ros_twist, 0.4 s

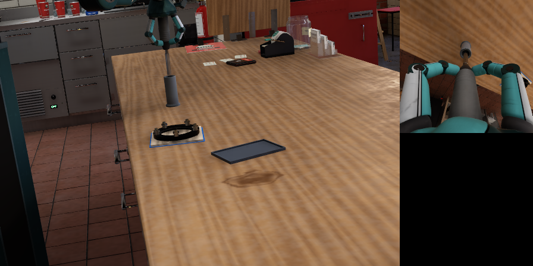R 192 560 959, 1 1 -100, 52 -86 0, 25, tips 0 -23 136, 17 10 136, -17 10 136. Base. Camera 995 -1219 1194, -36 89 -27, 93 35 -11

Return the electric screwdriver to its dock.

twist: {linear: {x: -0.003, y: 0.002, z: -0.057}, angular: {x: 0.00, y: 0.00, z: 0.00}}
gripper: {position: 0.010}
thumb: {thumb_x: 0.000, thumb_y: 0.003, thumb_z: -0.002}
index: {index_x: 0.000, index_y: 0.000, index_z: 0.000}
middle: {middle_x: 0.000, middle_y: 0.000, middle_z: 0.000}
cmd_vel: {linear: {x: 0.000, y: 0.000}, angular: {z: 0.000}}
